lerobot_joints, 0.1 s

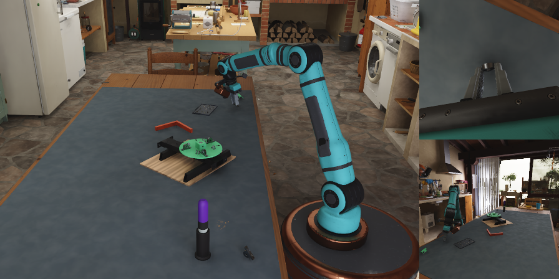R joints 50 24 86 -16 72 -82, 531 -660 34, -22 -13 -97, -59 81 2, 21. Base. Camera 526 1553 846, 6 -90 -43, -100 -7 1
{"j1.pos": 50.5, "j2.pos": 24.2, "j3.pos": 86.4, "j4.pos": -15.9, "j5.pos": 72.4, "j6.pos": -81.5, "grip.pos": 19, "forward.pos": 0.0, "left.pos": 0.0, "turn_left.pos": 0.0}

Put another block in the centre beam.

{"j1.pos": 46.1, "j2.pos": 25.7, "j3.pos": 87.7, "j4.pos": -32.4, "j5.pos": 75.4, "j6.pos": -71.2, "grip.pos": 11, "forward.pos": 0.0, "left.pos": 0.0, "turn_left.pos": 0.0}
